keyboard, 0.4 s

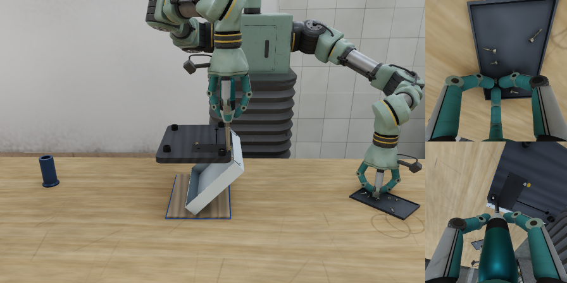R 35 246 799, 2 100 1, 17 -1 99, 23, tips 0 -19 146, 19 12 146, -14 8 146. L 451 513 881, 0 100 0, -40 -1 -92, 11, tips 0 14 132, 11 -6 132, -12 -7 132. Base. Camera 515, 0 37 93, 100 1 0

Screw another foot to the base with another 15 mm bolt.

R> f2 x15 L> x11 thumb 0 -5 -3 index -5 3 -3 middle 4 2 -2
